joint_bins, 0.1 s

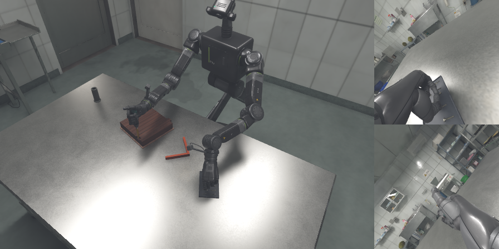R joints 53 -1 -28 62 -1 -11 110, 755 26 228, 52 85 6, 85 -52 5, 0, tips 67 94 79, 22 47 75, 5 41 72, -12 38 69, -29 44 72. L joints 62 34 -43 53 22 -66 52, 684 433 12, 4 3 -100, -77 -63 -5, 0, tips 17 -39 106, 19 -52 108, 6 -45 64, -10 -42 57, -22 -42 52. Torso joints 230. Base. Camera 1249 845 1059, -53 -51 -68, -69 72 1

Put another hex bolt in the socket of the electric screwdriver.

133 138 112 128 143 133 132 0 128 128 128 128 128 128 128 128 128 128 128 128 128 128 128 128 128 128 128 128 128 128 1 128 128 128 128 128 128 128 128 128 128 128 128 128 128 128 128 128 128 128
